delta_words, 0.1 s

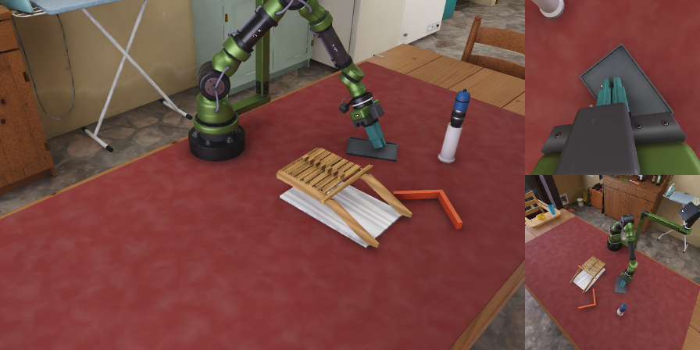R 356 750 1225, 42 83 -38, -67 0 -74, 6. Camera 771, 0 58 82, 100 -1 0

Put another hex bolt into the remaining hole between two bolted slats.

R left 4 up 12 near 4 tipaway 1 cw 2 tipleft 1 close 6
